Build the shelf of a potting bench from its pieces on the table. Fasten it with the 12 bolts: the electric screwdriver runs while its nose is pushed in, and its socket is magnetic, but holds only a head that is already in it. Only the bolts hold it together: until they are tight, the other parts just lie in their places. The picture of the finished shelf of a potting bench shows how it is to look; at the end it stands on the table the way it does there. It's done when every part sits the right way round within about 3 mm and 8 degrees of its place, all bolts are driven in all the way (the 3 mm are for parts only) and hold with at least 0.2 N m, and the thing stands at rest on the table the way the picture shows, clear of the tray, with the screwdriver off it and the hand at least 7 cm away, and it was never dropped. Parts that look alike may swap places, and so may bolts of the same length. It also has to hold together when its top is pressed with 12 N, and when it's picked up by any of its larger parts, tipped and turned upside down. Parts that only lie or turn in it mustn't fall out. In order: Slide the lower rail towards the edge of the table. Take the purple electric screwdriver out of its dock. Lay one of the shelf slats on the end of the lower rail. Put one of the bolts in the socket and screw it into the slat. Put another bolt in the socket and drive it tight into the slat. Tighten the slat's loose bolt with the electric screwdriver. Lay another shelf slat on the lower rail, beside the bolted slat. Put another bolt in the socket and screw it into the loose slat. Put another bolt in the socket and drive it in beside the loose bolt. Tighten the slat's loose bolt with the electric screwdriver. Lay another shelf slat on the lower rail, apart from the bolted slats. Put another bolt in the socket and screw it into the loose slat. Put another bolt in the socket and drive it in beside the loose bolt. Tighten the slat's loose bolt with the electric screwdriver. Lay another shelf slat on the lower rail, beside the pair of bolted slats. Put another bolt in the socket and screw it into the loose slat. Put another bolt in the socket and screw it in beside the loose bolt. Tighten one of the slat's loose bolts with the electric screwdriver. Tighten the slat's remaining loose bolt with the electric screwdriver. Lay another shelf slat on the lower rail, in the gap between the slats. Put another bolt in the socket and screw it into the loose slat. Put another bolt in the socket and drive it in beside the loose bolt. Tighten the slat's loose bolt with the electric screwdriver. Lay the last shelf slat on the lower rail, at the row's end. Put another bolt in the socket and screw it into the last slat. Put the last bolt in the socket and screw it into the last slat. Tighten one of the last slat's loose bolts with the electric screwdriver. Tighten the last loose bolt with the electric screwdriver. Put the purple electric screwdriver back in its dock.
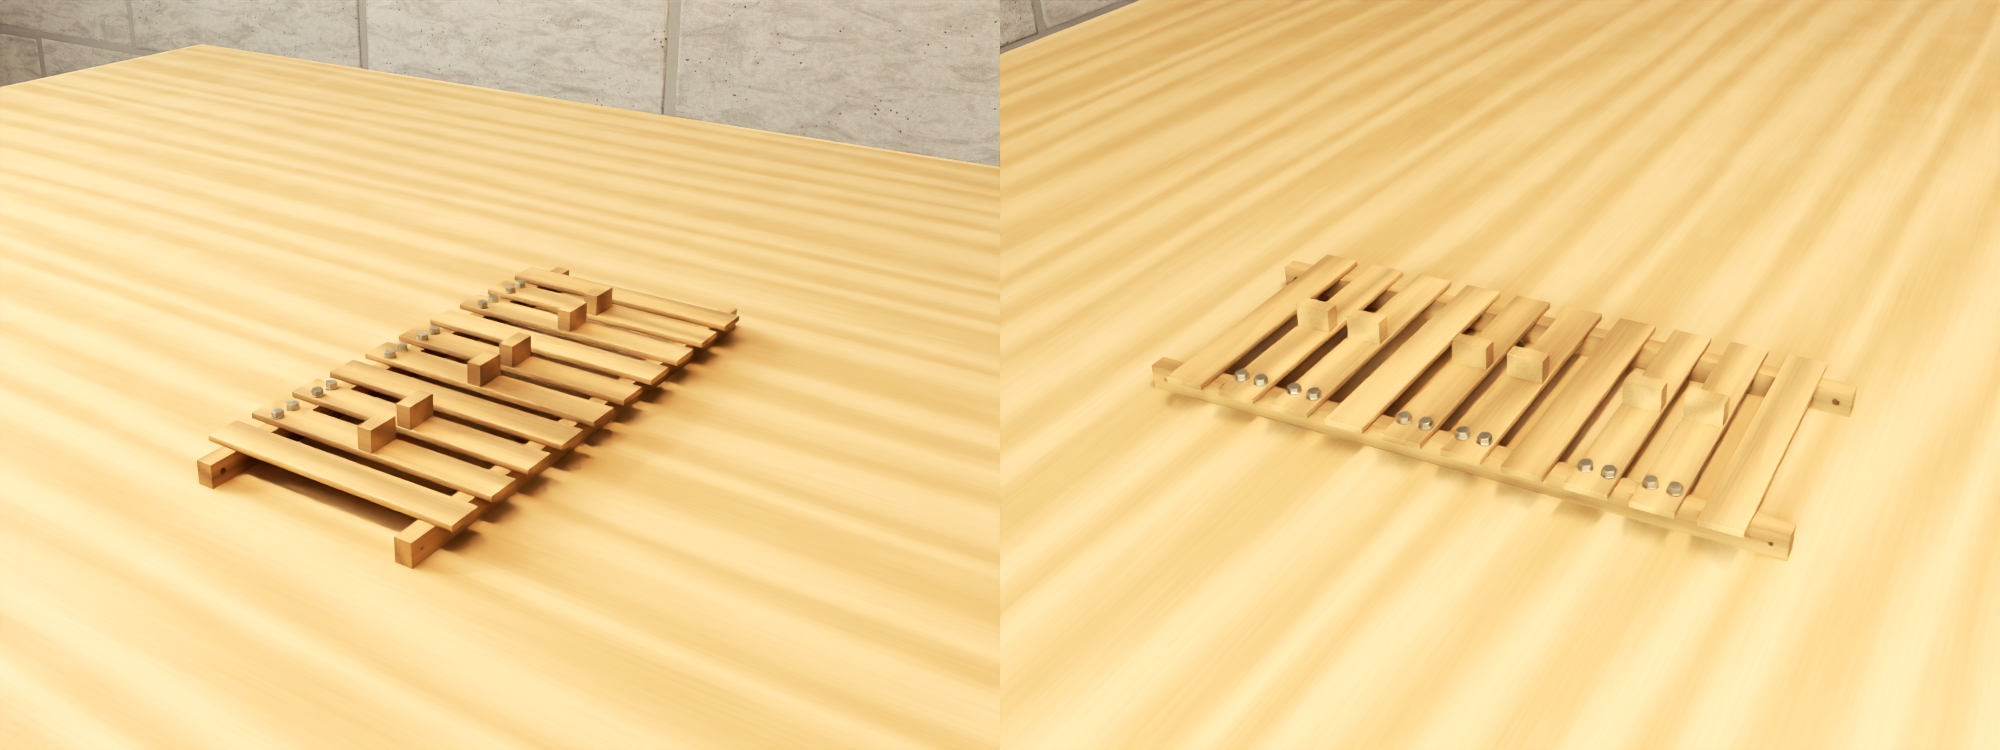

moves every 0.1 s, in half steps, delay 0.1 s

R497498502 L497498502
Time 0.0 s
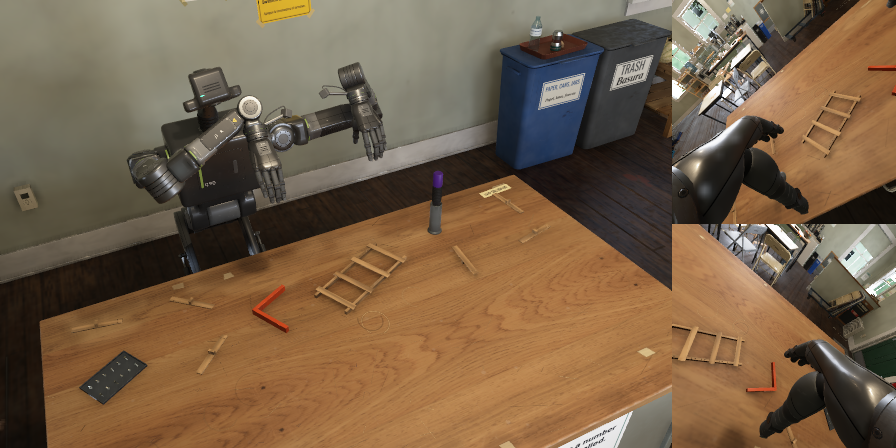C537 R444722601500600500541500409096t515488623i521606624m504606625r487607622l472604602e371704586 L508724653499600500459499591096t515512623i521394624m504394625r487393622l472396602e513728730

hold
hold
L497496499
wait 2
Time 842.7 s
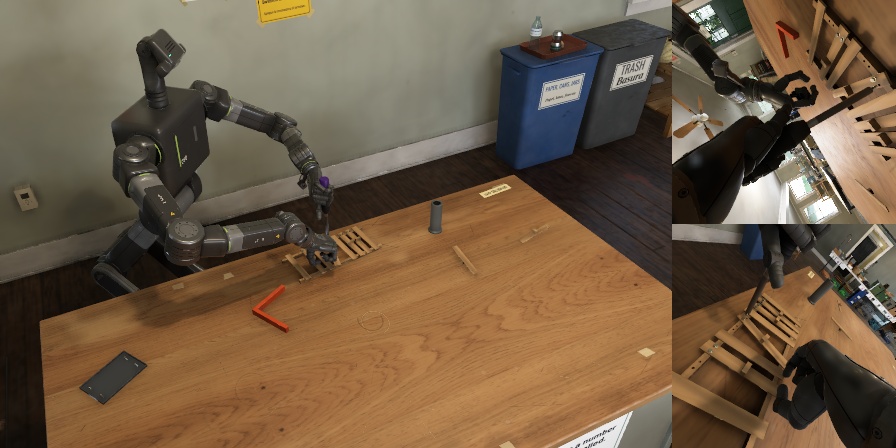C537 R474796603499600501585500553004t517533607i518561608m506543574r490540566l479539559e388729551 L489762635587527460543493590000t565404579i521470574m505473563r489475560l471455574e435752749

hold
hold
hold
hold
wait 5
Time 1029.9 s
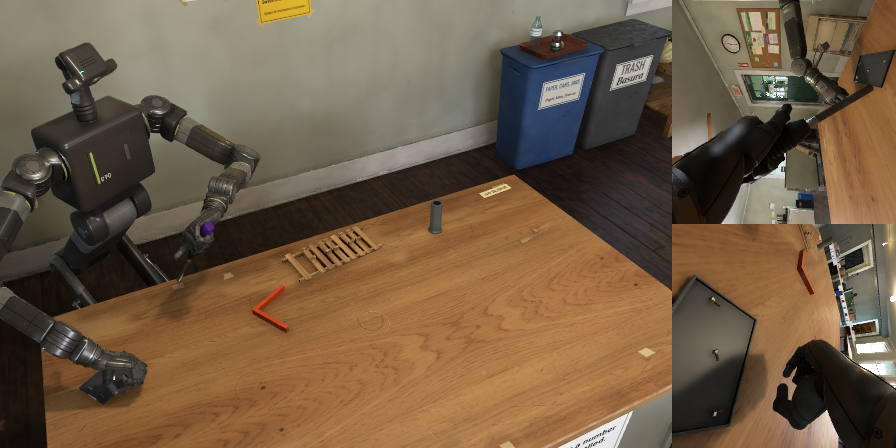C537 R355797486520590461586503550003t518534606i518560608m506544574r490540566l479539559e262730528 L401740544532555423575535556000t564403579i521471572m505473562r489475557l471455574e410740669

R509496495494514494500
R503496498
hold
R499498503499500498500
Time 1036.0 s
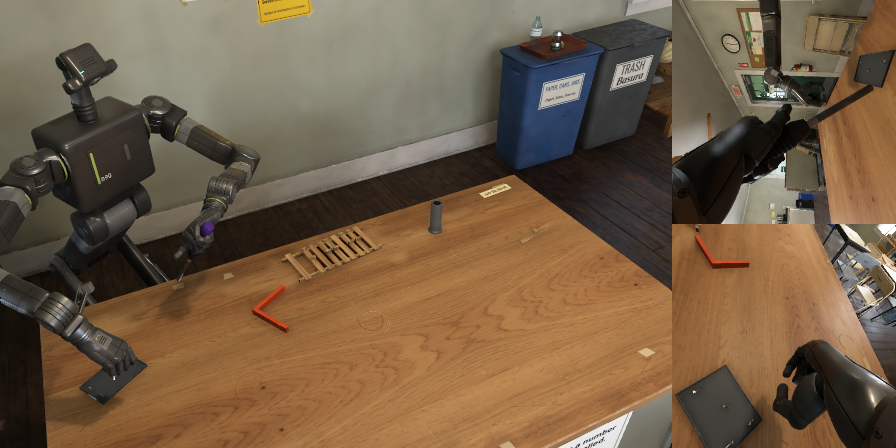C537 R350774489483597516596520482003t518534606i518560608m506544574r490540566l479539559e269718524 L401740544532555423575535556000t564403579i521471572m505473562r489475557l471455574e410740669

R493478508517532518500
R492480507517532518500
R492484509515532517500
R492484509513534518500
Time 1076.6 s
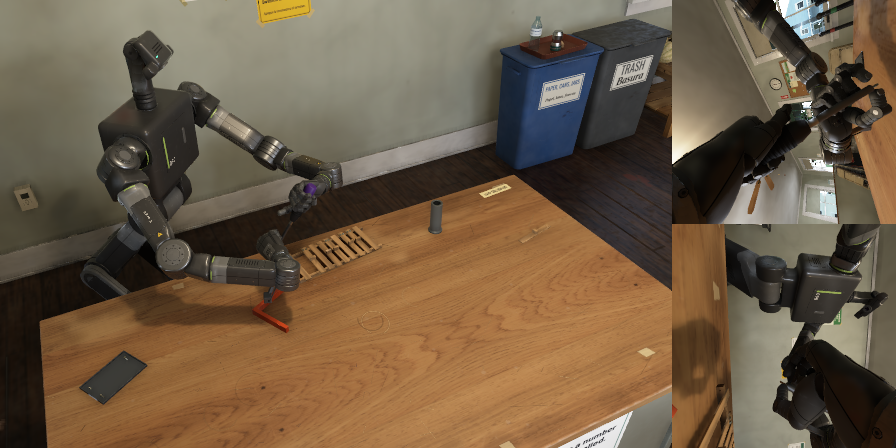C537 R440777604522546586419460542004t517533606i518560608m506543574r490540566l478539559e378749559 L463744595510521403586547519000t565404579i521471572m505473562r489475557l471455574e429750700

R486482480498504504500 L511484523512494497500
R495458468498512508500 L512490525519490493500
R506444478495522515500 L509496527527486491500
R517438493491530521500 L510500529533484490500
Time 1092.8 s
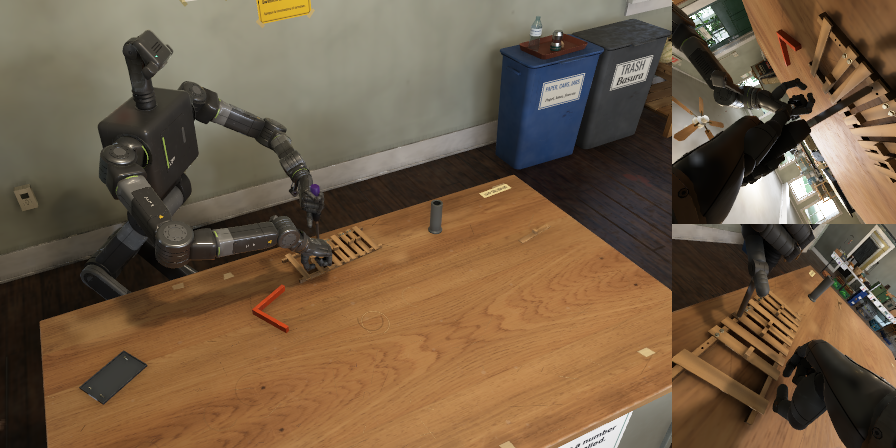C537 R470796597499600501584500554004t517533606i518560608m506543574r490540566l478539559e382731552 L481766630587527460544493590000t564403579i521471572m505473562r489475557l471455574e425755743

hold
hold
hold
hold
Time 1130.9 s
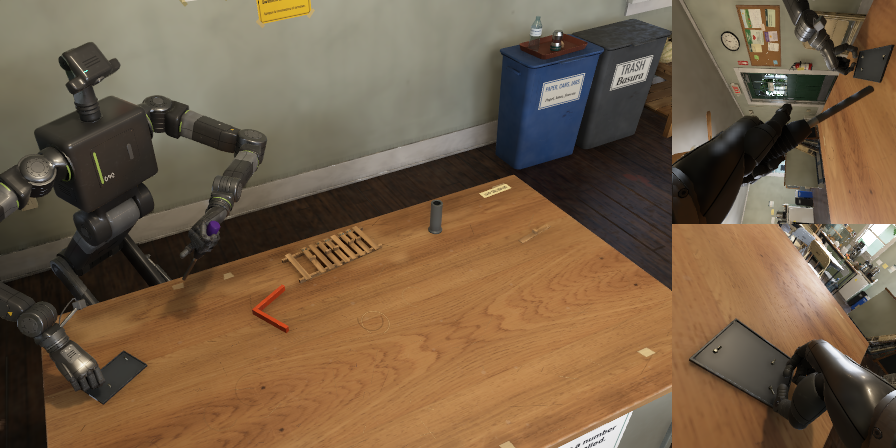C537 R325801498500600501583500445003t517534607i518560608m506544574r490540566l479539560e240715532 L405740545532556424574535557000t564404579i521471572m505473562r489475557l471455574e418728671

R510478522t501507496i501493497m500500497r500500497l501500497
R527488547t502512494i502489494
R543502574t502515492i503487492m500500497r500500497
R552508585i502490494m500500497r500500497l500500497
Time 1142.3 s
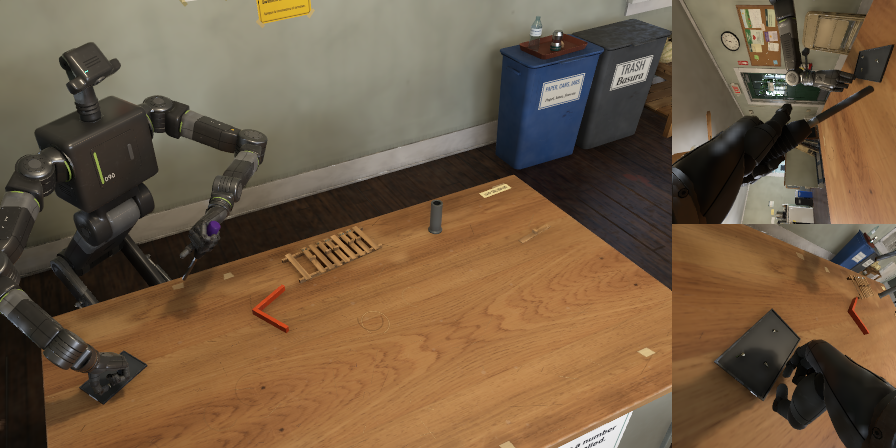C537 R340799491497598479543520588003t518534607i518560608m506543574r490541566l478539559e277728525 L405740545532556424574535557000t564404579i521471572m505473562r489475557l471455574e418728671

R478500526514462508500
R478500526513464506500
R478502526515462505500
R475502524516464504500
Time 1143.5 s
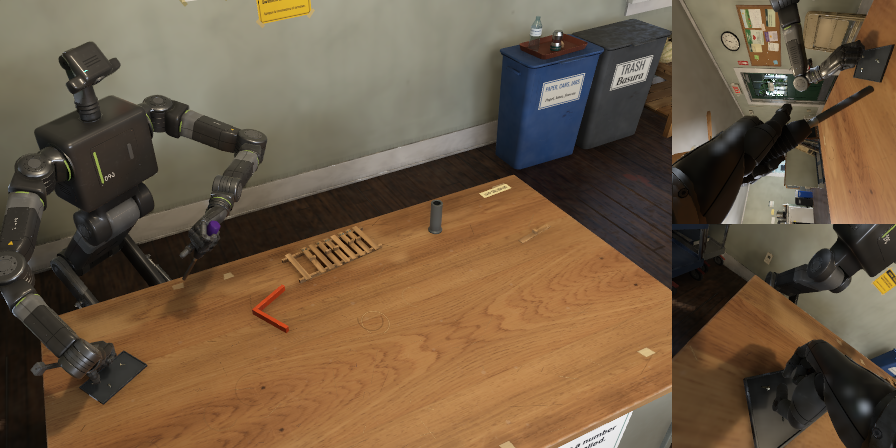C537 R328801505498600507474492596003t518534607i518560608m506543574r490541566l478539559e285731526 L405740545532556424574535557000t564404579i521471572m505473562r489475557l471455574e418728671

hold
hold
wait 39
R495500496
R491506489
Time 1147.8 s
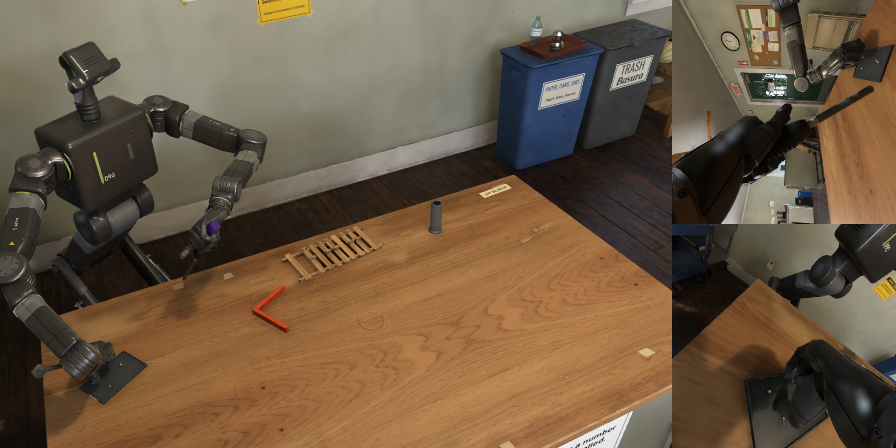C537 R327801505497600509472491595003t518534607i518560608m506543574r490541566l478539559e285731527 L405740545532556424574535557000t564404579i521471572m505473562r489475557l471455574e418728671

R490510483500498500500
R490514483
R492512486
R493512492
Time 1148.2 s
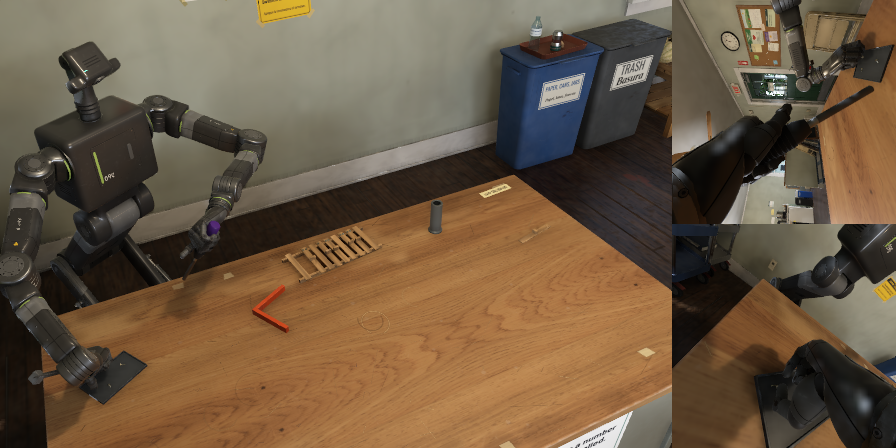C537 R325804502497600509471490595003t518534607i518560608m506543574r490541566l478539559e289732527 L405740545532556424574535557000t564404579i521471572m505473562r489475557l471455574e418728671

R496508500
R498508504
R500504504
hold
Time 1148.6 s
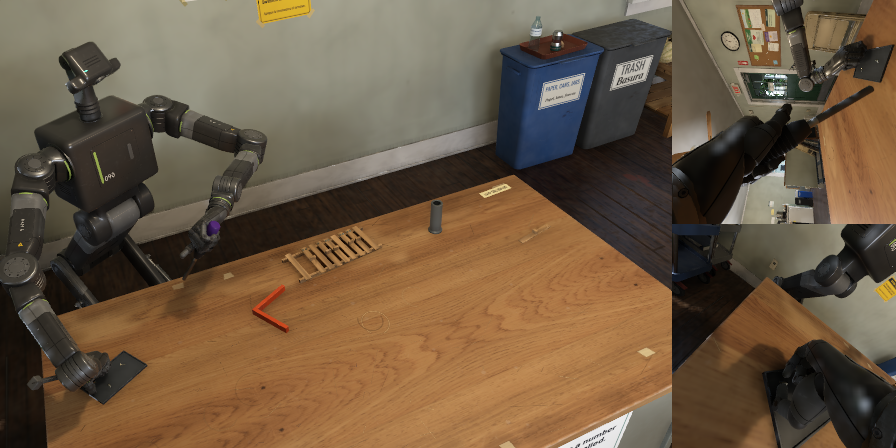C537 R325806501497600509471490595003t518534606i518560608m506543574r490541566l478539559e291733528 L405740545532556424574535557000t564404579i521471572m505473562r489475557l471455574e418728671

hold
Rt499501500i500499500
Rt499504500i500495500
hold
Ri500495500
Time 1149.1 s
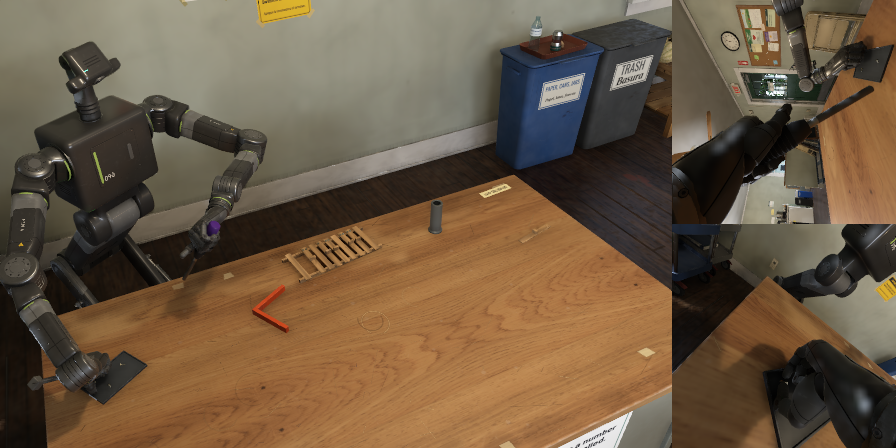C537 R325806501497600509471491595000t517536606i518557608m506543574r490541566l478539559e291733528 L405740545532556424574535557000t564404579i521471572m505473562r489475557l471455574e418728671

Ri500495500
Rt500501501
Rt500501501i500496500
R498494504t500503501
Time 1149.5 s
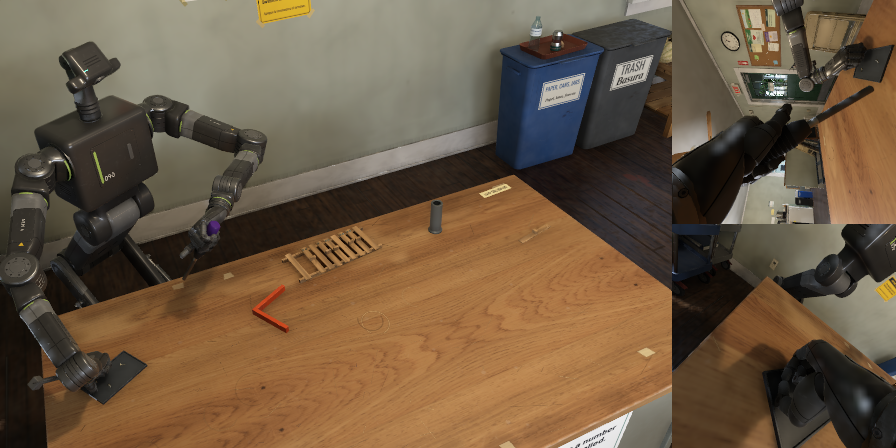C537 R325806501497600509471490595000t517539606i519553608m506543574r490541566l478539559e291734528 L405740545532556423574535557000t564404579i521471572m505473562r489475557l471455574e418728671

R498486504t500504500i500498500
R498476504t501503497i501496497r500500499
R500470504t501502497m500501498r500500498l501500499
R499470503t501504497i502494496r500500497l501500498
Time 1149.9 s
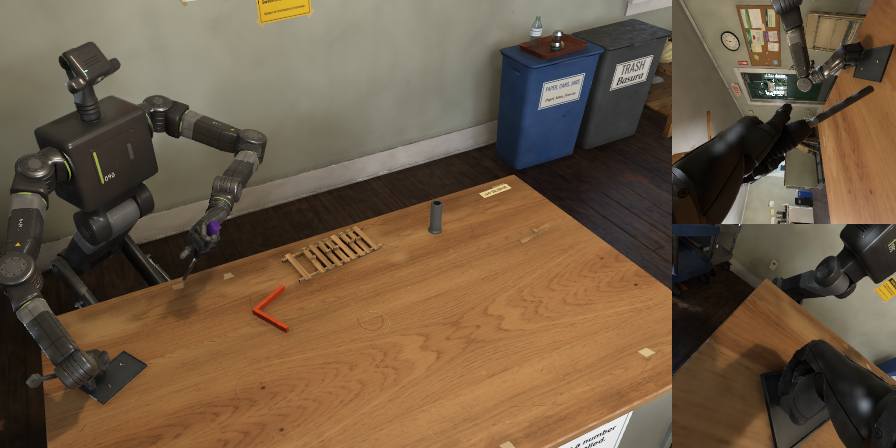C537 R325804501497600509471491595000t517540606i519552608m506543574r490541566l478539559e289733528 L405740544532556424574535557000t564404579i521471572m505473562r489475557l471455574e418728671

R502474503i501494497m500500498
R501482502t501506498m500500498r500500498l500500498
R499492503t500507497i500493496m500500498r500500498
Rt501508496m500500498r500501498l500501498
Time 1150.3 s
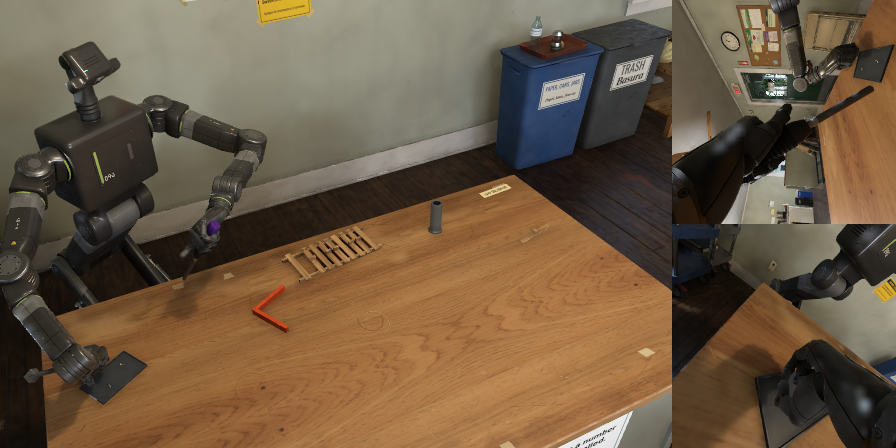C537 R325800501497600509471491595000t518539607i519552608m506544571r490540563l479539557e287731527 L405740545532556424574535557000t564404579i521471572m505473562r489475557l471455574e418728671

Ri502492495m500500498
Rt501509495r500501498
Ri502491494m500500498l500500499
Rt501510494
Ri502490493l500500499
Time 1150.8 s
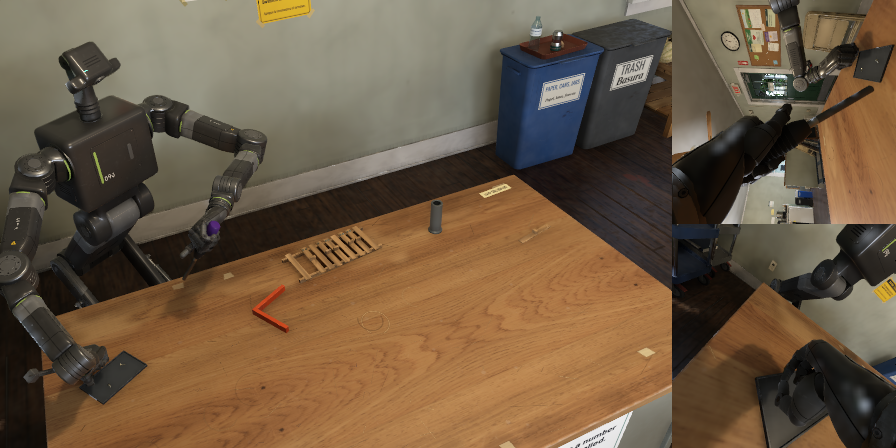C537 R325800501497600509471491595000t518539607i519552608m506544568r490541560l479540555e287731527 L405740545532556424574535557000t564404579i521471572m505473562r489475557l471455574e418728671

Rt501511494m500500499r499500499
Rt501512493i502489492l500500499
Rm500500499r500500499
Rt501513492i502488491m500501499r500501499
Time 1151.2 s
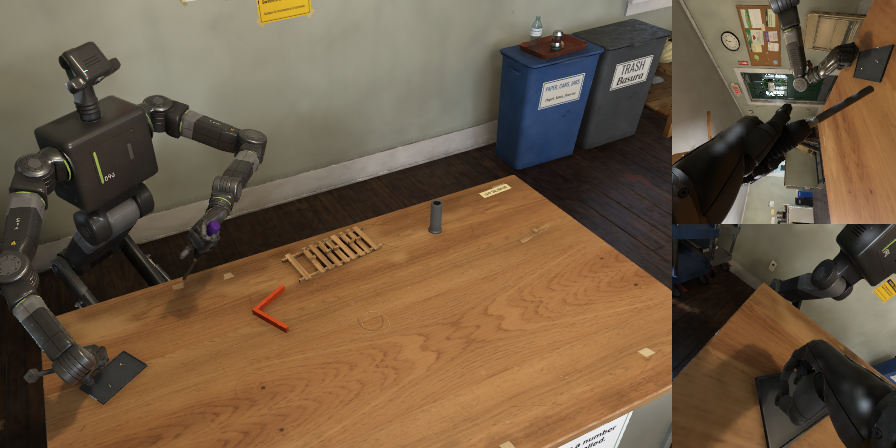C537 R325800501497600509471491595000t518540607i520552608m506544567r490541560l478540554e287731527 L405740545532556424574535557000t564404579i521471572m505473562r489475557l471455574e418728671

Ri502487491r500501499l500501499
Rt502514491m500500499r500501499
Ri503486490m500500499r500500499
Rt502515491m500500498r500500499l501500499
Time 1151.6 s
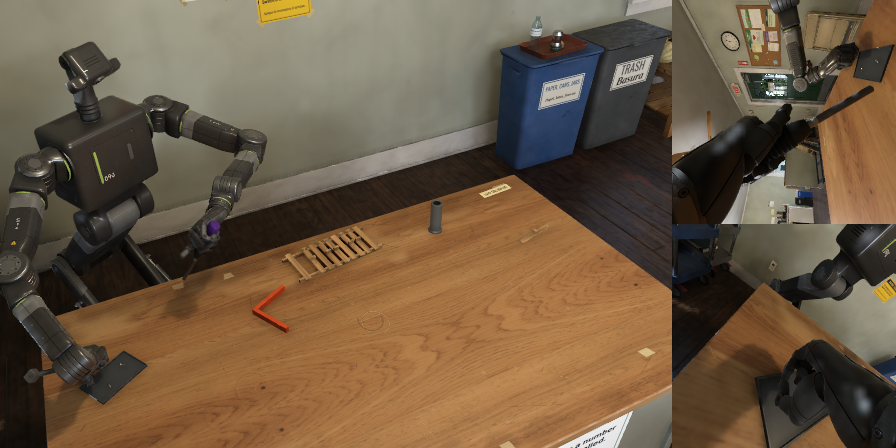C537 R325800501497600509471491595000t518540607i519552608m506544566r490542558l478541553e287731527 L405740545532556424574535557000t564404579i521471572m505473562r489475557l471455574e418728671

Rt502516490i503485489r500500499
hold
Rt503517489i504484488m500500499r500501499l500500499
Rt503517488
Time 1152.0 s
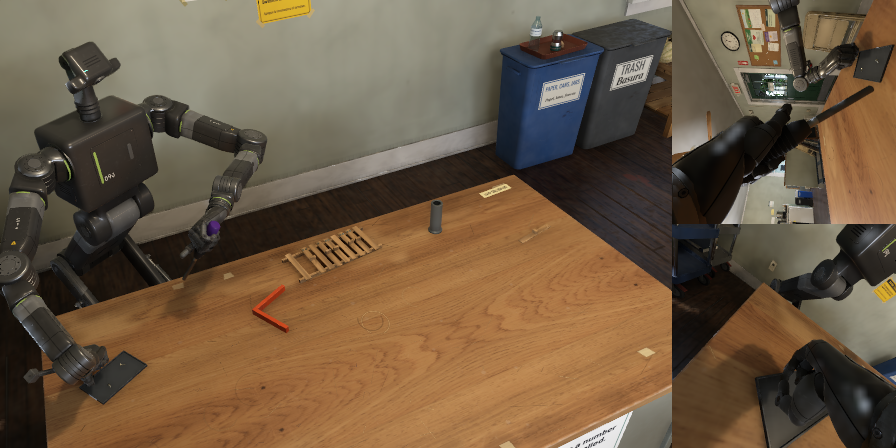C537 R325800501497600509471491595000t517540607i519552608m506545564r490542558l479541552e287731527 L405740545532556424574535557000t564404579i521471572m505473562r489475557l471455574e418728671

Rr500501499
R499494503
R500480504m500501499r500500499
R505464509498500497500
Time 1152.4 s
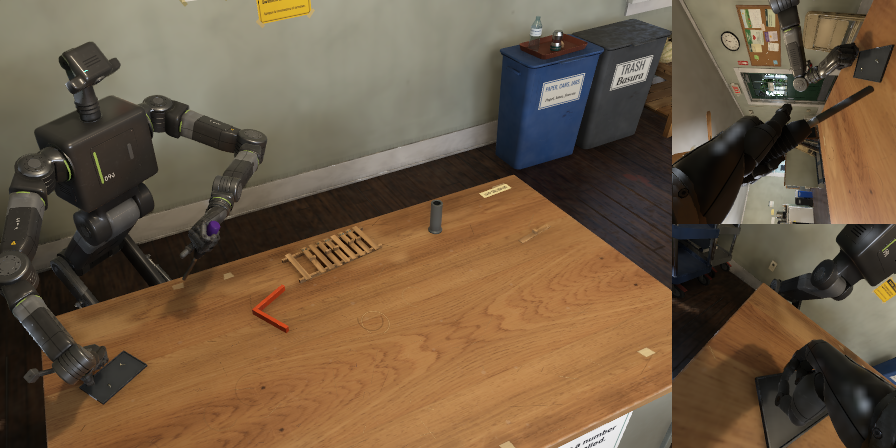C537 R325800501497600509471490595000t517540607i519552608m506545564r490543557l478541551e287731527 L405740545532556424574535557000t564404579i521471572m505473562r489475557l471455574e418728671

R520458530496500486500
R538462554495500475500e437480491
R551466572495502468500
R562468579495504464500
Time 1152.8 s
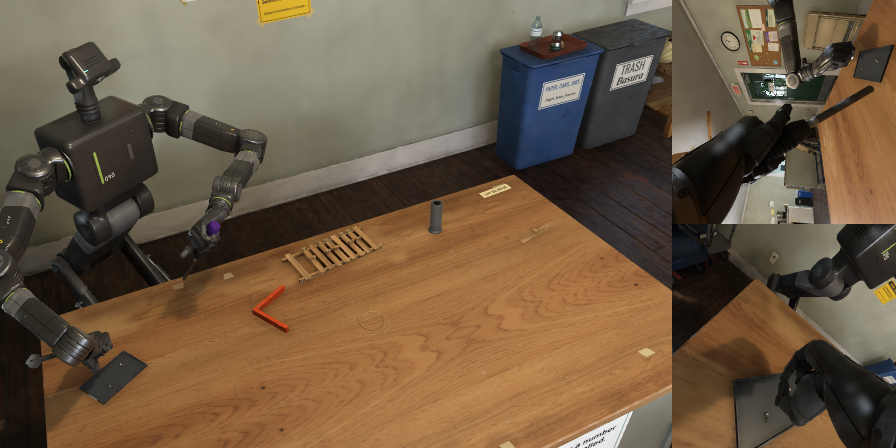C537 R330793507508599506470496595000t517540607i519552608m506545563r490543556l478541551e279728525 L405740545532556423574535557000t564404579i521471572m505473562r489475557l471455574e418728671

R567470584497506463500
R567474584500508461500
R570474580503510461500
R570474577506510462500
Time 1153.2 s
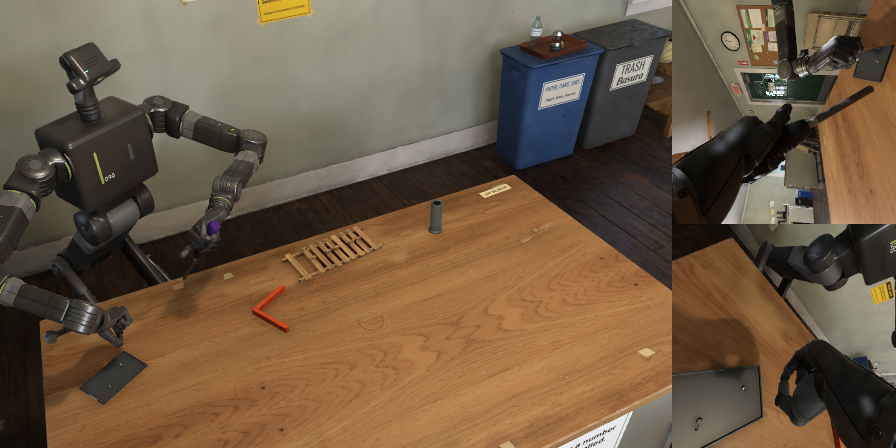C537 R344787523532595503474505597000t517540607i519552608m506545563r490543556l478541551e269727525 L405740545532556424574535557000t564404579i521471572m505473562r489475557l471455574e418728671

R568476581508510463500e484506505
R567478584511512463500
R567478584514512464500
R572476583517512465500
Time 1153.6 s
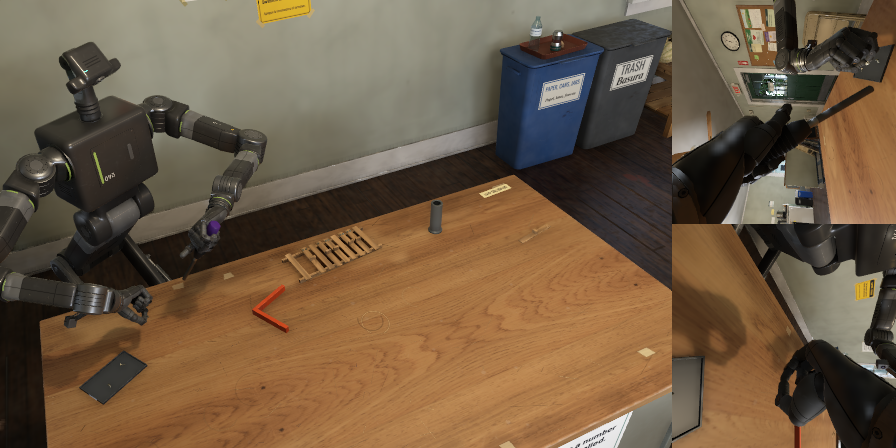C537 R358783538554584505483505598000t518540607i519552608m506545563r490543556l478541551e265728526 L405740545532556423574535557000t564404579i521471572m505473562r489475557l471455574e418728671

R572476581518512467500
R566480577520512470500e513526506 L498498504
R551484563516510477500 L493506504
R532488544512508484500 L485514506
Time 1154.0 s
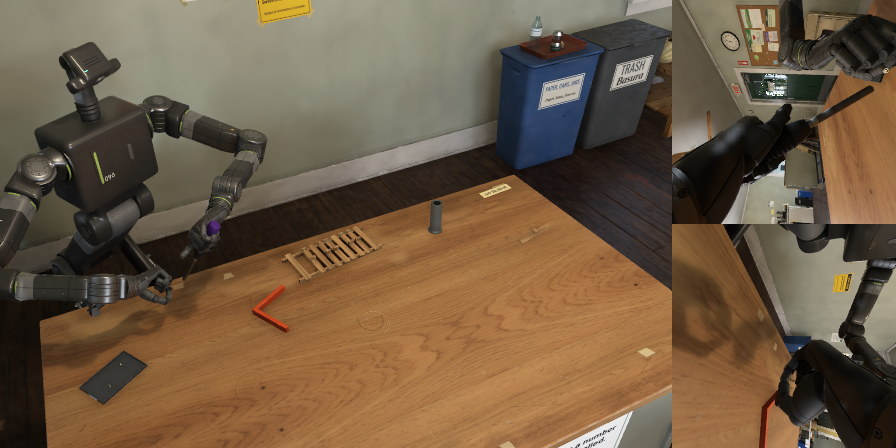C537 R372778554571570509491496600000t518540607i519552608m506545563r490543556l478541551e266733528 L405740545532556424574535557000t564404579i521471572m505473562r489475557l471455574e418728671

R516492523507504492500 L482520506
Ri504484487 L482520506
L489512504
hold
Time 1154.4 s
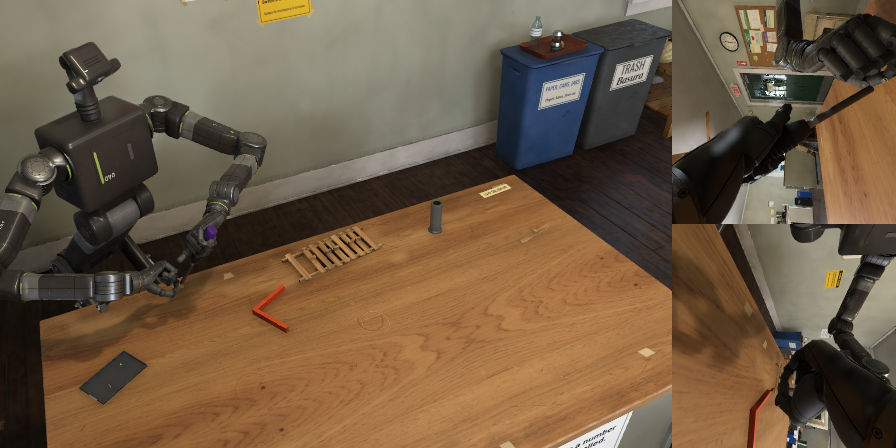C537 R375777558574566510493492599000t518540607i519552608m506545563r490543556l478541551e267735528 L402745545532556424574535557000t564404579i521471572m505473562r489475557l471455574e418731671

hold
hold
hold
Rt502517489 L499496503
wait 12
Ri504483487
L498496504
L494502506
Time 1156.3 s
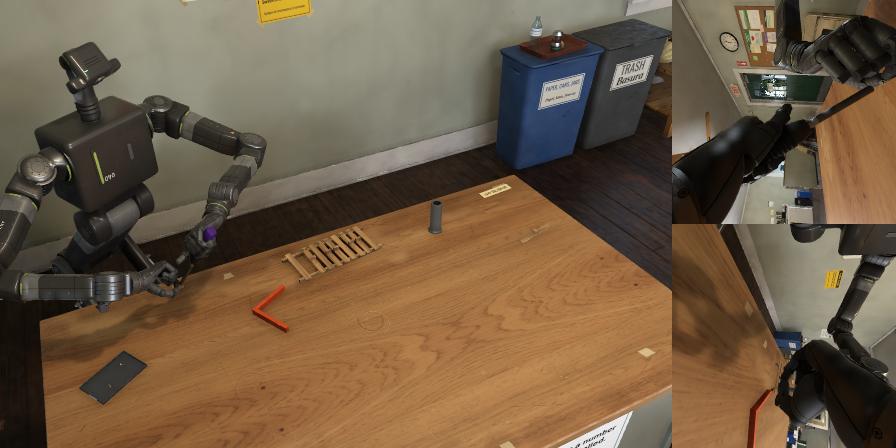C537 R375777557574566510493492599000t517540607i519552608m506545563r490543556l478541551e267735528 L402745545532556424574535557000t564404579i521471572m505473562r489475557l471455574e417731671

L492508507
L491510508
R499496503 L493508508
L492506507
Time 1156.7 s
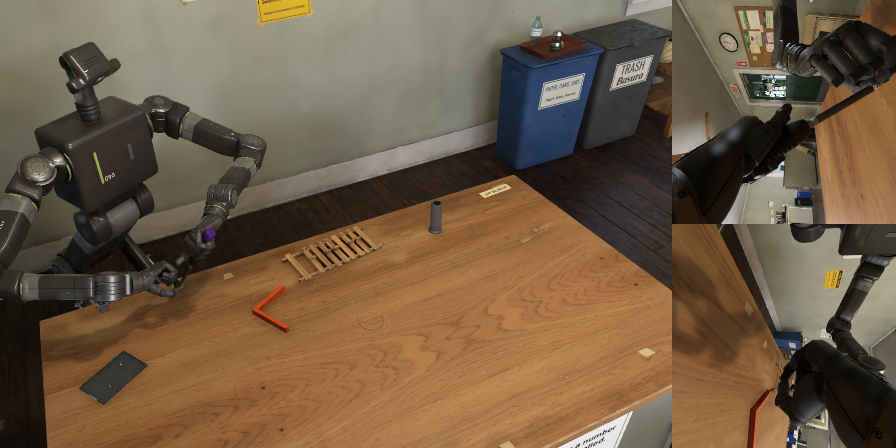C537 R375777557574566510493492599000t517540607i519552609m506545563r490543556l478541551e267735528 L401747546532556423574535557000t564404579i521471572m505473562r489475557l471455574e417733672

hold
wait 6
L498498504
hold
L498500504
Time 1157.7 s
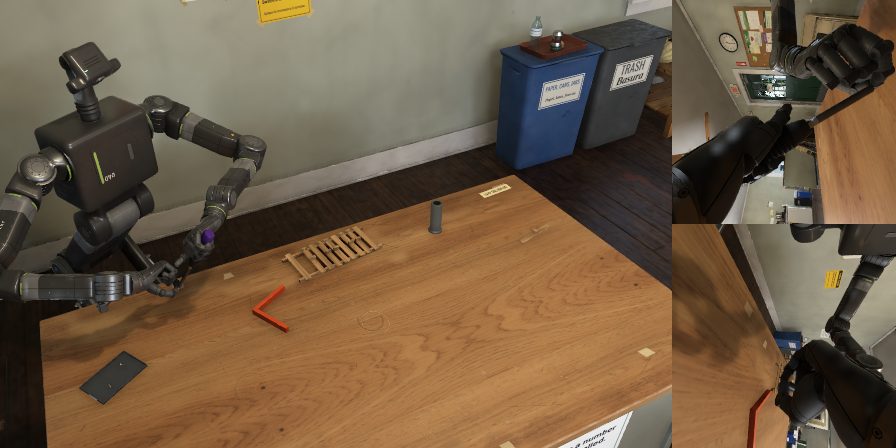C537 R375777557574566510493492599000t518540607i519552609m506545563r490543556l478541551e267735528 L400748546532556424574535557000t564404579i521471572m505473562r489475557l471455574e417734672

hold
hold
hold
hold
hold
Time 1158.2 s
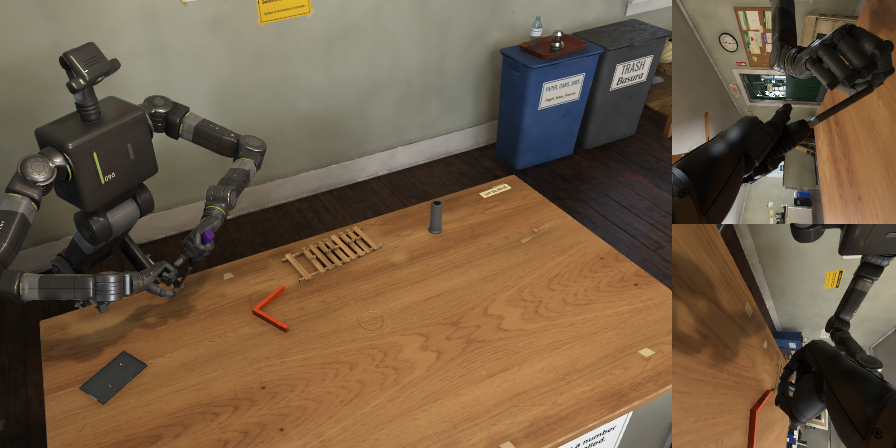C537 R375777558574566510493492599000t518540607i519552609m506545563r490543556l478541551e267735528 L400748546532556424574535557000t564404579i521471572m505473562r489475557l471455574e417734672

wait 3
L498496504
L497496502
L497496499
L498496497
L500498496500500500500
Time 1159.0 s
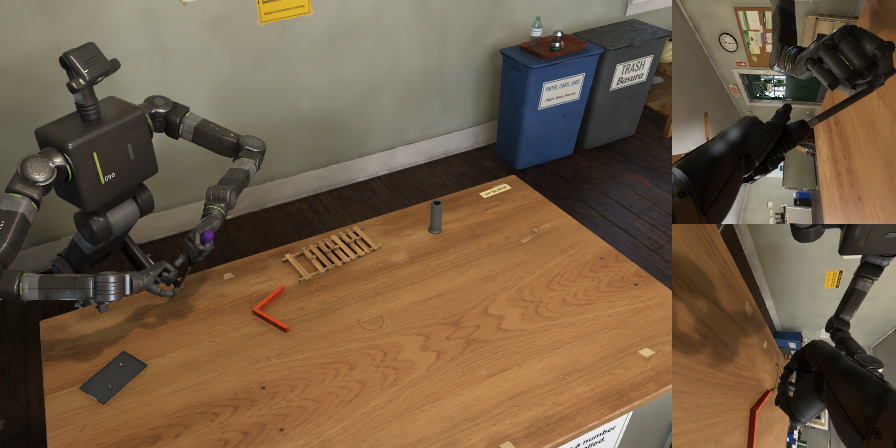C537 R375777557574566510493492599000t518540607i519551609m506545563r490543556l478541551e267735528 L400748546532556424575535557000t564404579i521471572m505473562r489475557l471455574e417734672

L503500498
L504500502
L502500508
L500498512
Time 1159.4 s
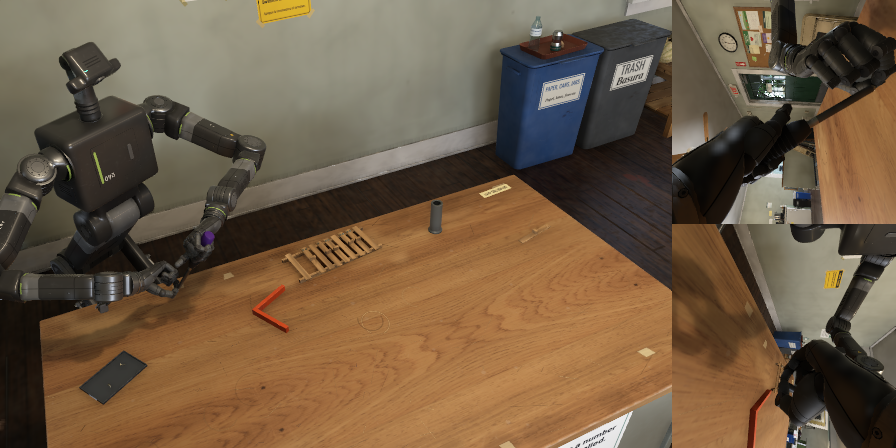C537 R375777557574566510493492599000t517540607i519551609m506545563r490543556l478541551e267735528 L400748545532556424575535557000t564404579i521471572m505473562r489475557l471455574e416734671

L499496510
L497496506
L495496503
L494496501
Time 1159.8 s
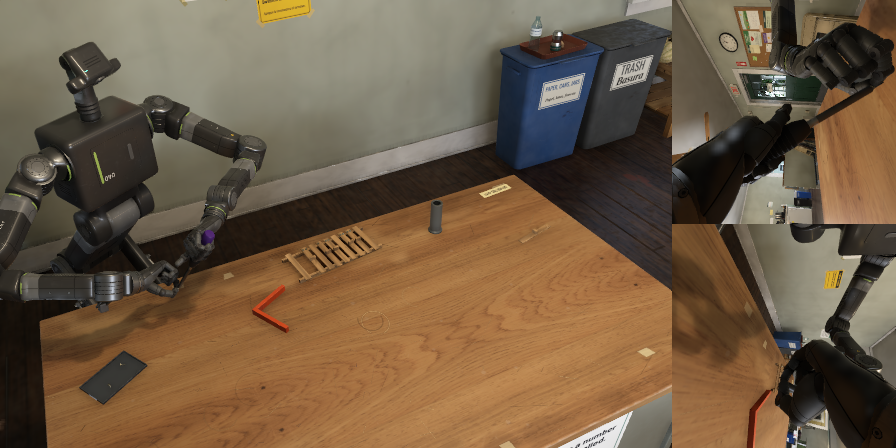C537 R375777558574566510493492599000t517540607i519552609m506545563r490543556l478541551e267735528 L400748546532556424574535557000t564403579i521471573m505473562r489475557l471455574e417734672

L495496499
L498498497
hold
L501498502
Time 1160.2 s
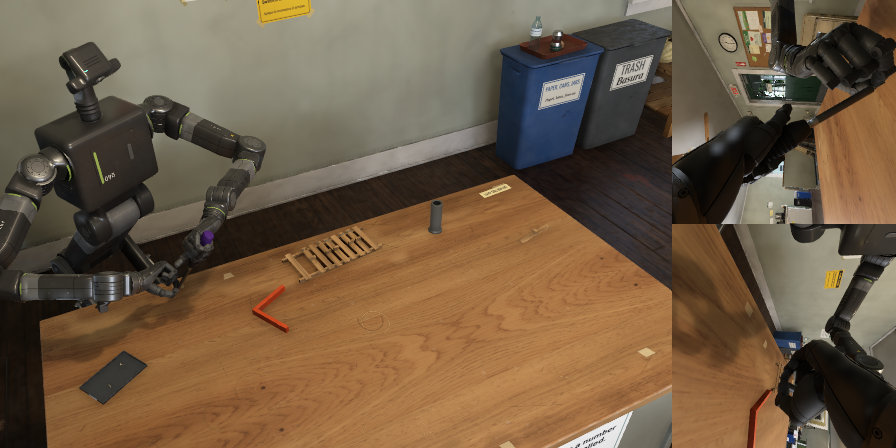C537 R375777557574566510493492599000t517540607i519551609m506545563r490543556l478541551e267735528 L400748545532556424575535557000t564404579i521471572m505473562r489475557l471455574e416734671

hold
L501496506e504494502
L500496507
hold
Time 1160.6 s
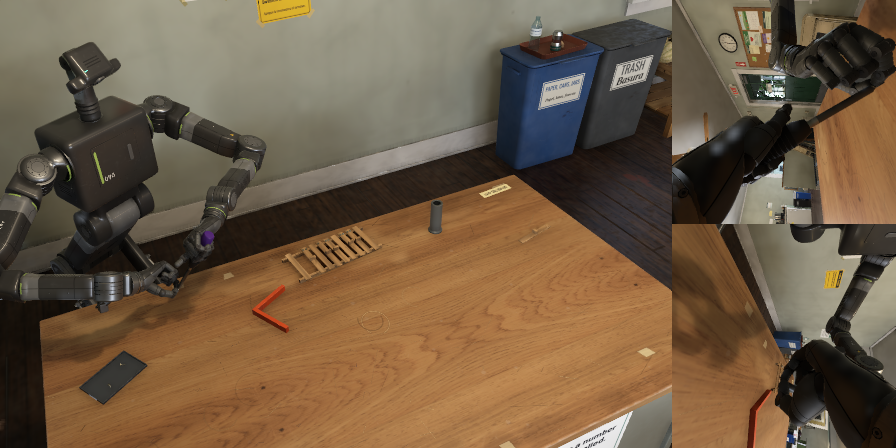C537 R375777558575566510493492599000t517540607i519552609m506545563r490543556l478541551e267735528 L400748545532556424575535557000t564404579i521471573m505473562r489475557l471455574e417734671

L497498506
L498498504
L497498502
L496496500
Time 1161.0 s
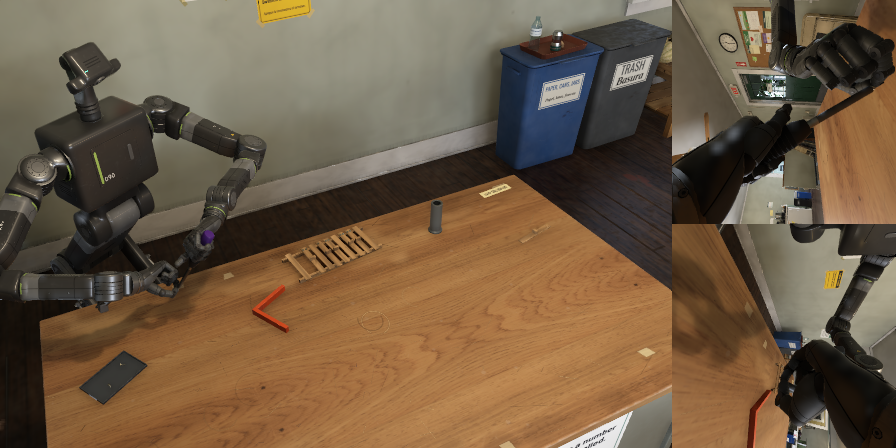C537 R375777558574566510493492599000t517540607i519552609m506545563r490543556l478541551e267735528 L400748546532556424575535557000t564404579i521471573m505473562r489475557l471455574e417734672

hold
L497496502
hold
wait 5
R501496502502496499500 L496498500498506501500
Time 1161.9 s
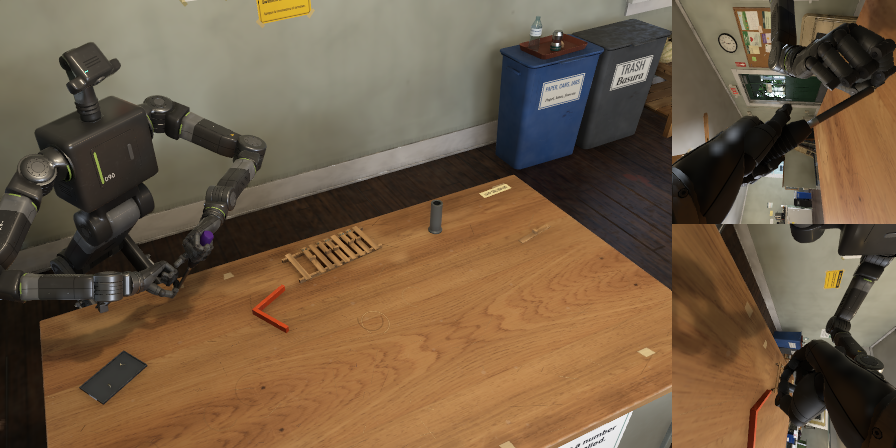C537 R375777557574566510493492599000t517540607i519552609m506545563r490543556l478541551e267735528 L400748545532556424575535557000t564404579i521471573m505473562r489475557l471455574e417734672

R501496502506490499500 L496498498494510501500
R501496502511484498500 L498498497490516503500
R503496501513478499500 L496496498488520503500
R503494501515474498500 L495494499485524502500
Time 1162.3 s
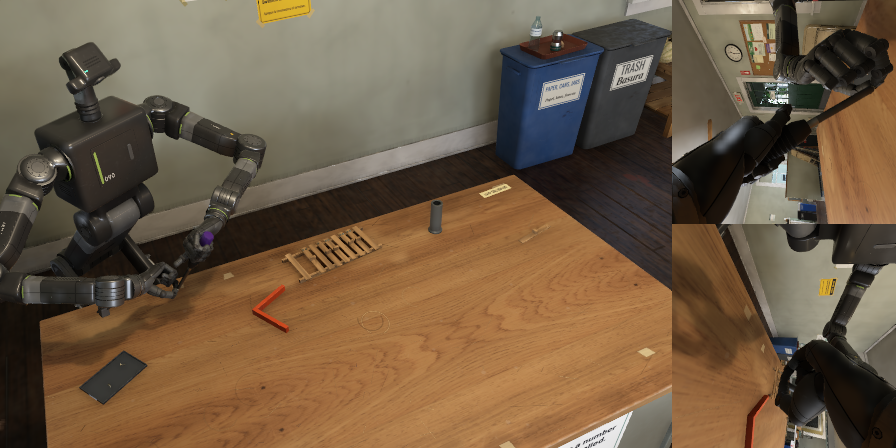C537 R375777558574565519486487598000t517540607i519551609m506545563r490543556l478541551e269737528 L399748544525553419579537549000t564404579i521471573m505473562r489475557l471455574e417733671

R500496500517472497500 L492492498482526501500
R498494501517474497500 L490492499482526501500
R499496503515476498500 L490492499483524503500
R500496504511482498500 L496492500488516503500
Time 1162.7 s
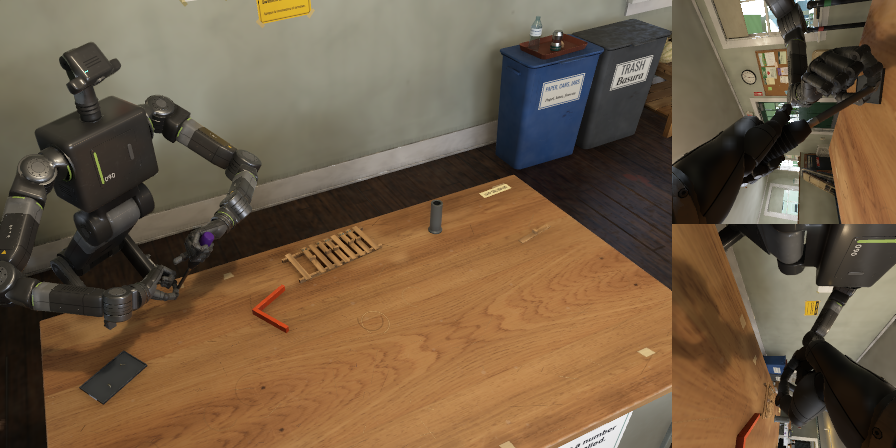C537 R375776558570560538469477592000t517540607i519551609m506545563r490543556l478541551e276741530 L397747543510544411585543530000t564404579i521471573m505473562r489475557l471455574e410745669

R500498504
hold
hold
hold
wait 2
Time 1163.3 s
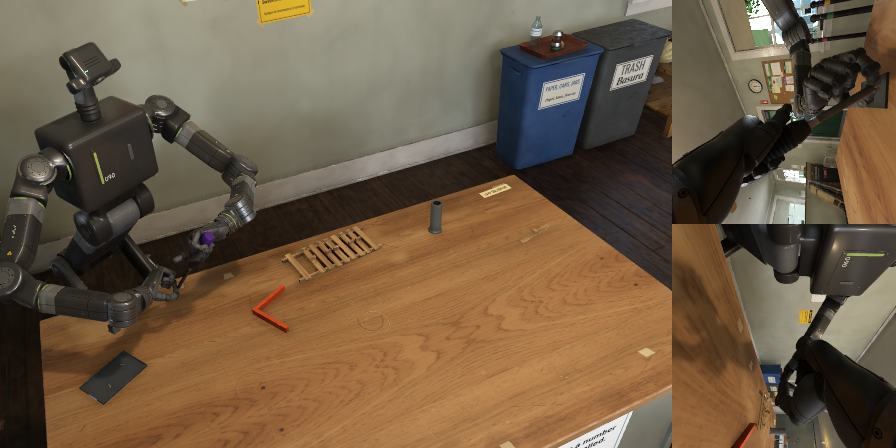C537 R375776558568558545463474589000t517540607i519551609m506545563r490543556l478541551e280742530 L396746543504541409586545524000t565404579i521471572m505473562r489475557l471455574e407749667

L499498503
R499498503501498502500 L499498503499500498500
R499498503503494501500 L498498504496506500500
R502498503506488499500 L497496502491512501500
R503498501511480498500 L494496501488518503500
R503496501515476498500e554520517 L491492501485524502500
